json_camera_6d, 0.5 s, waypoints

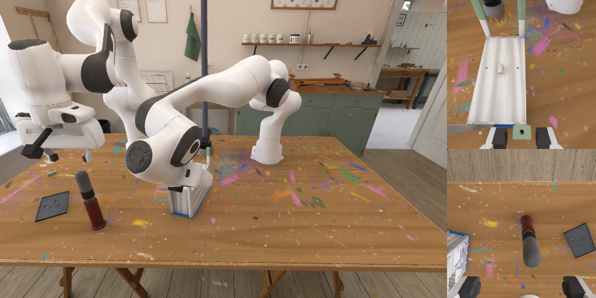R -424 22 577, -1 89 46, -100 -1 0, 80. L -123 96 698, 20 28 94, 96 15 -24, 27. Camera 591, 1 -89 -45
{"right": {"position": [-0.424, 0.022, 0.577], "rotation": [-0.008, 0.457, -0.890, -1.000, -0.014, 0.001], "gripper": 0.080}, "left": {"position": [-0.123, 0.096, 0.698], "rotation": [0.205, -0.948, 0.244, 0.959, 0.145, -0.244], "gripper": 0.027}}

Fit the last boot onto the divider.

{"right": {"position": [-0.424, 0.022, 0.577], "rotation": [-0.008, 0.457, -0.890, -1.000, -0.015, 0.001], "gripper": 0.080}, "left": {"position": [-0.122, 0.094, 0.696], "rotation": [0.205, -0.948, 0.243, 0.959, 0.145, -0.243], "gripper": 0.027}}
